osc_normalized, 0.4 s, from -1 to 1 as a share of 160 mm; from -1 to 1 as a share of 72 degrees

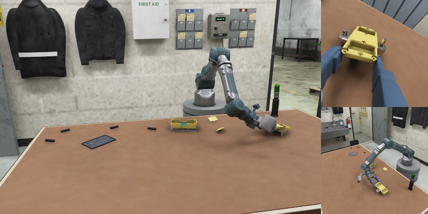R 522 456 39, -43 72 -54, 81 57 13, 67. Base. Camera 1917 392 550, -89 -35 -28, -36 93 -2

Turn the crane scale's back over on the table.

[0.037, -0.032, -0.057, 0.000, 0.000, 0.000, -0.18, 0.000, 0.000, 0.000]
